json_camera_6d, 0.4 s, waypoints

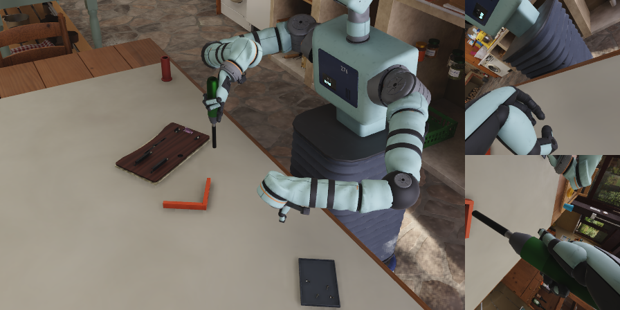R -94 -136 1338, -88 42 23, 16 72 -68, 0, tips 57 79 66, 17 29 70, 4 21 57. L 143 170 1336, 0 80 60, -28 57 -77, 5, tips 14 -27 90, 15 -52 91, 5 -36 62. Base. Camera 1003, 0 -80 -59
{"right": {"position": [-0.094, -0.136, 1.338], "rotation": [0.452, 0.555, 0.699, 0.163, 0.718, -0.676], "gripper": 0.000, "thumb": [0.057, 0.079, 0.066], "index": [0.017, 0.029, 0.070], "middle": [0.004, 0.021, 0.057]}, "left": {"position": [0.143, 0.170, 1.336], "rotation": [0.961, 0.165, -0.221, -0.276, 0.573, -0.771], "gripper": 0.005, "thumb": [0.014, -0.027, 0.090], "index": [0.015, -0.052, 0.091], "middle": [0.005, -0.036, 0.062]}, "base": [0.000, 0.000, 0.000]}

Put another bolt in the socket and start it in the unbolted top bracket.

{"right": {"position": [-0.094, -0.137, 1.337], "rotation": [0.456, 0.553, 0.698, 0.164, 0.718, -0.676], "gripper": 0.000, "thumb": [0.054, 0.080, 0.068], "index": [0.017, 0.027, 0.063], "middle": [0.005, 0.025, 0.050]}, "left": {"position": [0.144, 0.170, 1.335], "rotation": [0.961, 0.165, -0.222, -0.276, 0.574, -0.771], "gripper": 0.005, "thumb": [0.014, -0.027, 0.090], "index": [0.015, -0.052, 0.091], "middle": [0.005, -0.036, 0.062]}, "base": [0.024, 0.105, 0.000]}
